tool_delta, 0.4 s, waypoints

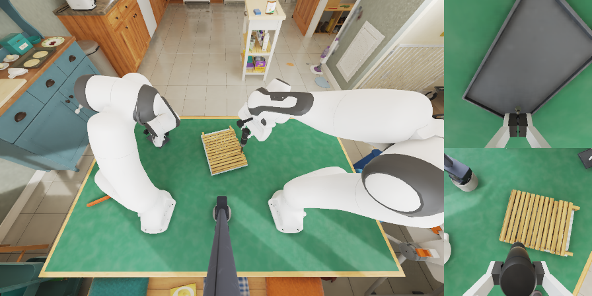R 127 627 457, -41 88 -23, -50 -1 87, 36. L -411 866 584, 0 100 0, 0 0 100, 2. Head 0 60. Camera 1656, 0 87 50, 100 0 0

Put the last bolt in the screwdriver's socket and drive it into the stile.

R501499501501500500490 L500500500500500500498 E500500
